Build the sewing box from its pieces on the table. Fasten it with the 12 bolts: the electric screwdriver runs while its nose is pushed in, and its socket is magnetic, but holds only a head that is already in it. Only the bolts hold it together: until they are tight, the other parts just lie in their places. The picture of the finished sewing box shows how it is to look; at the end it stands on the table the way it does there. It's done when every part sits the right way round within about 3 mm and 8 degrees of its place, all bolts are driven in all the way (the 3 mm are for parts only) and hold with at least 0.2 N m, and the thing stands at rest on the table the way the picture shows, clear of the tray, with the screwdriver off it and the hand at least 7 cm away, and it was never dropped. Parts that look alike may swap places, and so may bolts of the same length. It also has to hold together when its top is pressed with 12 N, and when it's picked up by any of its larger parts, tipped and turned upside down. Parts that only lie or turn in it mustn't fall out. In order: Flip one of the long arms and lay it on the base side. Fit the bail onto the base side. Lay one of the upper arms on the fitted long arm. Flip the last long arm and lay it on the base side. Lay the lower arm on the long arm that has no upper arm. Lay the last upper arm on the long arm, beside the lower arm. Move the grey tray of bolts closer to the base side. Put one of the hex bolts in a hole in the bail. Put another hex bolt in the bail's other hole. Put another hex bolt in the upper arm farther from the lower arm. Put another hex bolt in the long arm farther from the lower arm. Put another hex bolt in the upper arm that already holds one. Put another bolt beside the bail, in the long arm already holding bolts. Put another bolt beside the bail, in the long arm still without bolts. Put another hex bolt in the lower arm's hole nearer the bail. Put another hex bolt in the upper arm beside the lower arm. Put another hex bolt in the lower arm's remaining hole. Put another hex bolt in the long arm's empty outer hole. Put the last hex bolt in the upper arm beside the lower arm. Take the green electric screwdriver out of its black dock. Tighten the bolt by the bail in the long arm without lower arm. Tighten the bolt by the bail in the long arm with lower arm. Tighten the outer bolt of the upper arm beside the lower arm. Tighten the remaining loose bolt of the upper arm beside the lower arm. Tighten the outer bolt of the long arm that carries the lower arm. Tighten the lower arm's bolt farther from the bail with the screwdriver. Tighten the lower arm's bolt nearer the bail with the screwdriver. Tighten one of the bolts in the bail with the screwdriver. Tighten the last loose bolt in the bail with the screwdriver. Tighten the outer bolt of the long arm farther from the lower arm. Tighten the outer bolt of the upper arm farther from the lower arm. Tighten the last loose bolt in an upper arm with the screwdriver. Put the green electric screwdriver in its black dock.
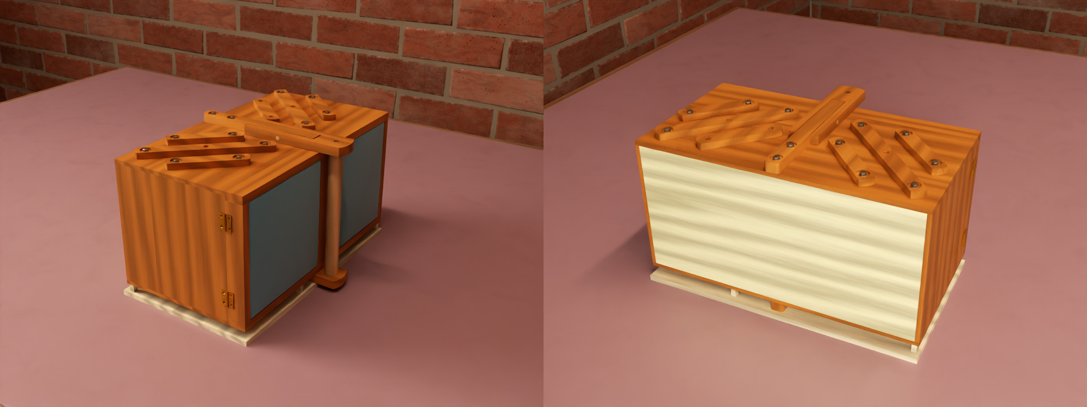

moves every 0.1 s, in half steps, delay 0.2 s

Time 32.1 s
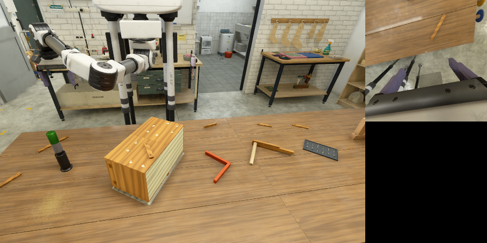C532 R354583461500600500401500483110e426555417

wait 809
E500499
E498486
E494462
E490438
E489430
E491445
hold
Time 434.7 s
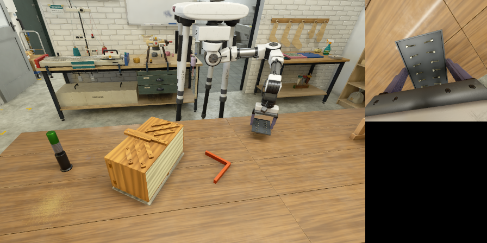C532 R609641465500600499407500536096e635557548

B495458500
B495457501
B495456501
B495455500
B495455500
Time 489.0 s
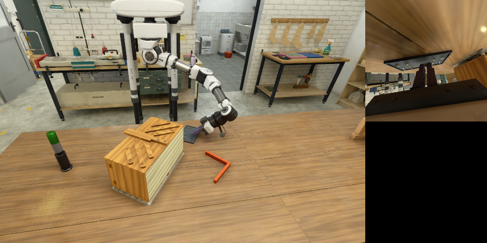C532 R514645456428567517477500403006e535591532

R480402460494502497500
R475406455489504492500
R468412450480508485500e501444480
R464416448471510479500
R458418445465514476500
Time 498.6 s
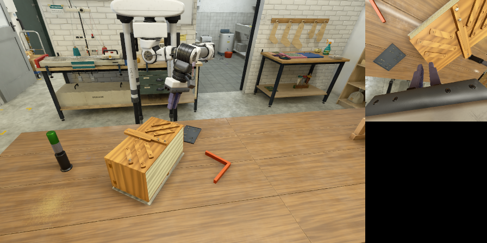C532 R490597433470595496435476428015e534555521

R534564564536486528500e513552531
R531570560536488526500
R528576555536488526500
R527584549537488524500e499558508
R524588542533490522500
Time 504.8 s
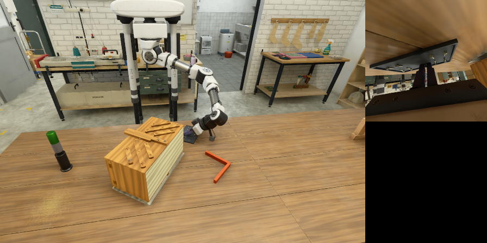C532 R505651461434567535453500412006e534591527

R500448490
R495428479
R490410472e503454480
R487402466498500498500
R484404459493502495500
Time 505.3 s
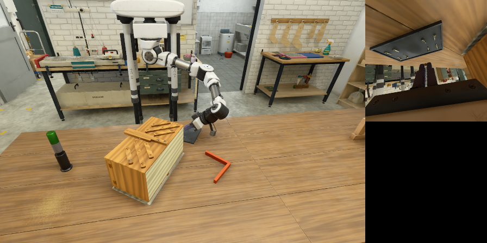C532 R504636457435567535453500412006e535583525

R479408452485504492500
R477412444476506486500e496440477
R476416437469508481500
R474418433465510478500
R473422429463512476500
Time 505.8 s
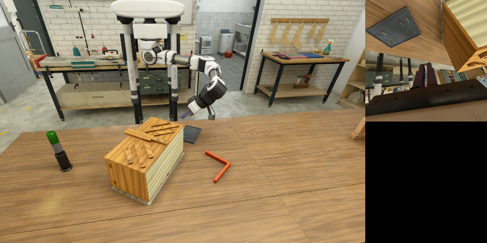C532 R499611443444579525448491415006e534568518

R472430425462512474500e480438471
R468440420462514472500
R465448415462514472500
R464456411464514470500e466452458
R466462407465514468500
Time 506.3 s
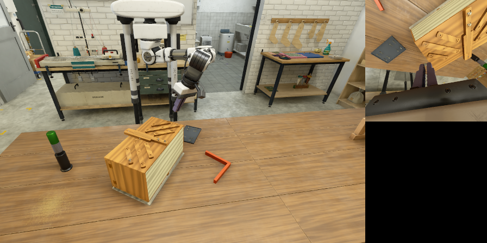C532 R491593422468595501434478428006e527553509

R468470408467514468500
R466480407467514466500e455468454
R465486403467514464500
R461496401469516465500
R461508401471514465500e440490448
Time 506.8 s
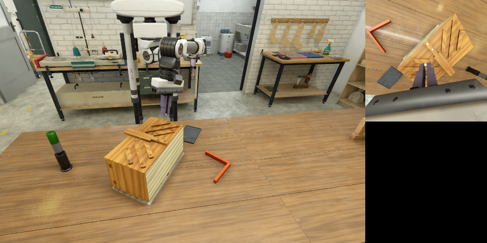C532 R482586397495596474419481445006e515543496

R463520403472514463500
R464530407473512465500
R468546412480510471500
R474560421485506479500e439530452
R480568434492502489500
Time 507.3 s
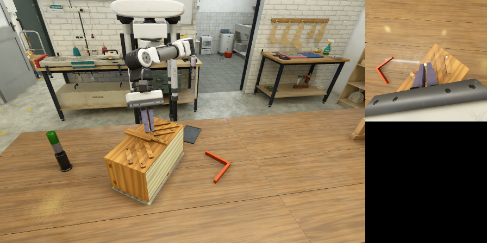C532 R471591372519586452409496458006e499545482

R488562451495500495500
R493550470498500498500
R498532486
hold
R502504500
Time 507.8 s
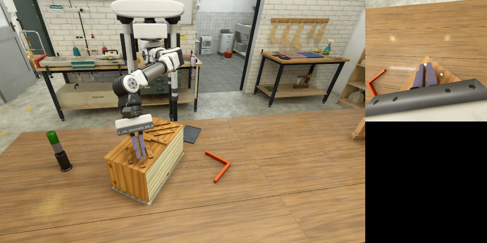C532 R468605360523582448409500459006e488553474

hold
hold
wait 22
R500502500500500498500
R500504502501500494500
R500506502503500492500
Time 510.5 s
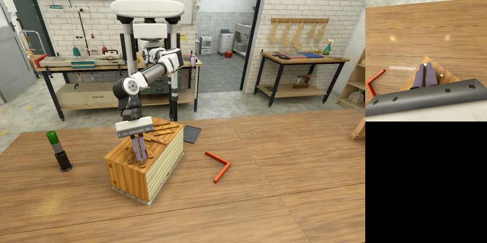C532 R468605360523582448409500459006e488553474

R500506502503500492500
R500506500503500492500
R500506500503500494500
R500506502
R500506502500500498500
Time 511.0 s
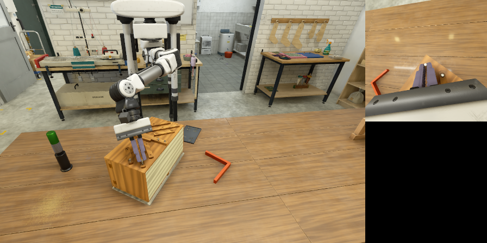C532 R468607361529582450409507460006e485554473

R500506500
hold
hold
hold
hold
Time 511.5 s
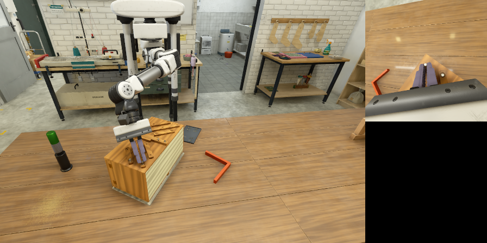C532 R468608361529582451409508459006e485554473

hold
hold
hold
R500502500500500500514
R500502500500500500506
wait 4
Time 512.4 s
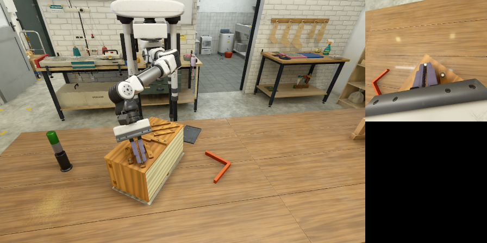C532 R468608361529582450409508459013e485554473

hold
hold
hold
hold
hold
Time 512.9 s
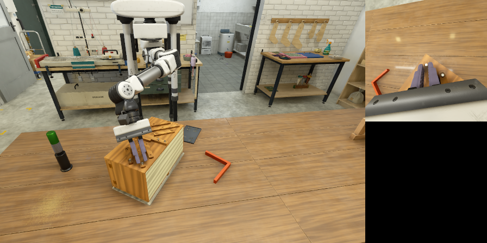C532 R468608361529582450409508459012e485554473

hold
hold
hold
hold
hold
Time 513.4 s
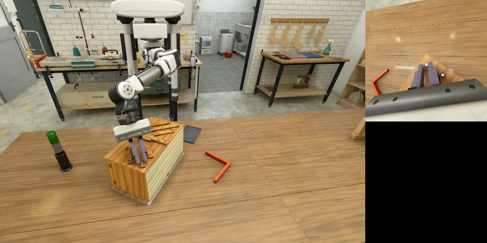C532 R468608361529582450409508459012e485554473

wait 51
R500498500
R500490500
R502480502
R510470516e518474511
R517464533
R528458553500500502500
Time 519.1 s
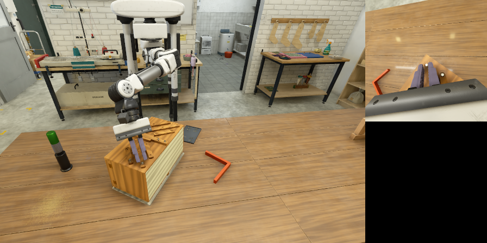C532 R468605361529582451409508460012e487552474

R536460569501498504500
R542466580504496511500e576462559
R542476588509494518503
R542486592512490524500
R542492594515488531500e572496568
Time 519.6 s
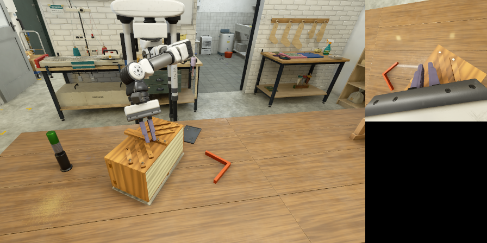C532 R477596378526584452409504458012e506542488

R544500592519486535500
R546506591520484538500
R544512592522482538500e558520566
R542514592523482536500
R542516592525484534500
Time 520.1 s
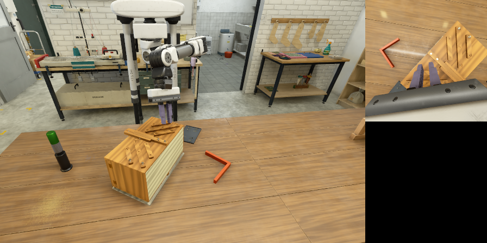C532 R488595403505594467417485446015e524544506

R542520590525484534500e542532564
R543526588527482535500
R541532586527482535500
R539540583527484533500
R538544581529484531500e522540550
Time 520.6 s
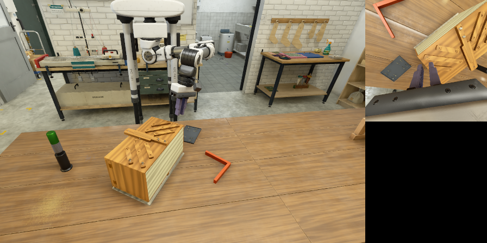C532 R498599425481597485431476431015e533551520

R538546579532484529500
R538550575532484529500
R535560571532486529500
R532566564532486527500
R531570562532486525500e501546516
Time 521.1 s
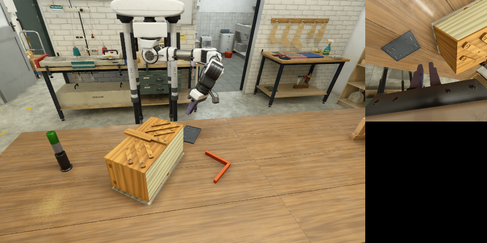C532 R509612448452587507452480415015e539566535

R529574559531488523500
R524580552527492519500
R517586543522494514500
R513582534515496508500e496542501
R510570526509498506500
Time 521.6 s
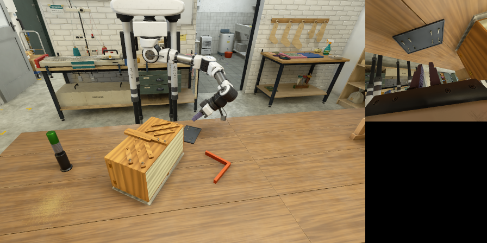C532 R517632463433571523464496407015e539580538

R510550516
R509534508
R504518503
hold
hold
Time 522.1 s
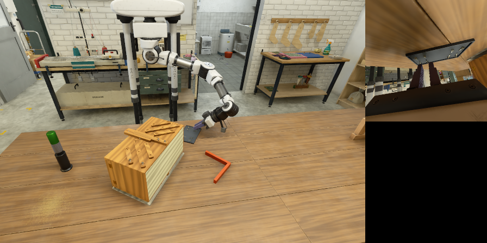C532 R519647468430567526465500406015e538586538

hold
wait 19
R500500500500500500497
R500504498500500500507
R502508498500502500500
R502512498500504500500
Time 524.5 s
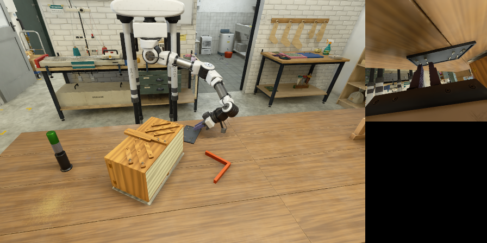C532 R519647468431567526465500406015e537586538

R501514496500506500500
R500512498
R500512500
R500510500
R500506500
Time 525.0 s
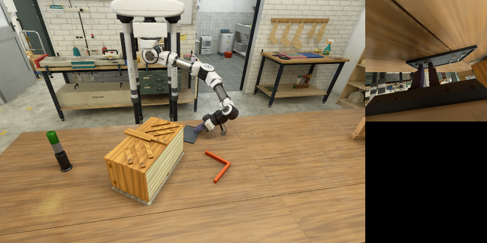C532 R519650468431567528462500407012e537588536

R500504500
R500506500500500500488
hold
hold
hold
hold
